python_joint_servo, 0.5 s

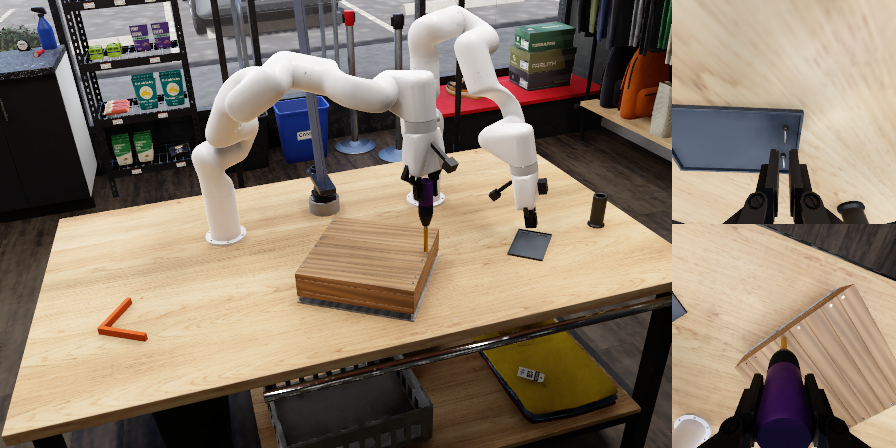R joints 37 33 18 67 -13 77 34, 496 147 275, 9 4 -100, 33 -94 -1, 36. L joints -50 -2 18 158 -13 13 -148, 378 524 55, 13 16 -98, -78 63 0, 9. Camera 1753 -376 946, -85 20 -49, 26 96 -6
right.servo_j([0.643, 0.574, 0.312, 1.161, -0.220, 1.350, 0.600])
right.gripper.move(0.036)
left.servo_j([-0.873, -0.044, 0.321, 2.758, -0.227, 0.234, -2.580])
left.gripper.move(0.009)

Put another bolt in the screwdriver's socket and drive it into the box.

right.servo_j([0.643, 0.580, 0.311, 1.175, -0.222, 1.343, 0.601])
right.gripper.move(0.000)
left.servo_j([-0.873, -0.043, 0.321, 2.758, -0.231, 0.235, -2.575])
